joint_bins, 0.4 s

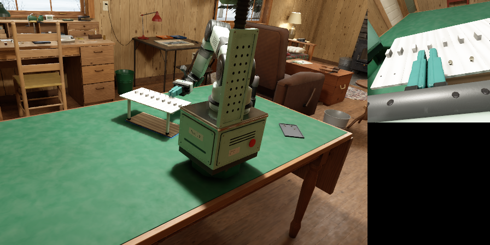R joints 33 72 10 82 38 97 25, 406 -65 917, -33 93 -15, 94 33 -3, 6. Camera -661 738 1392, 69 -58 -42, -61 -79 8

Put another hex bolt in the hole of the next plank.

128 130 128 127 128 128 128 0
